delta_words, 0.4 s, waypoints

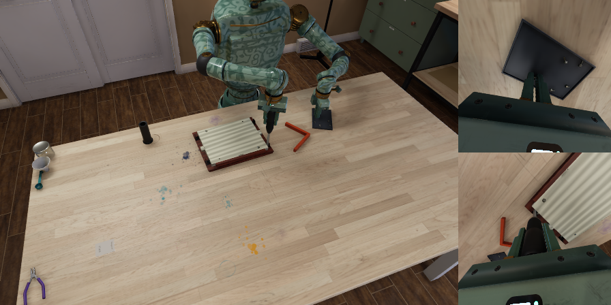R 160 865 950, 0 100 0, -98 0 20, 33. L 424 1015 1160, 0 100 0, 11 0 -99, 6. Base. Camera 1030, -1 74 67, 100 1 0

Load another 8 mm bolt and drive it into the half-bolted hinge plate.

R left 1 down 5 tipaway 0 close 33 L right 3 close 6 B500500500
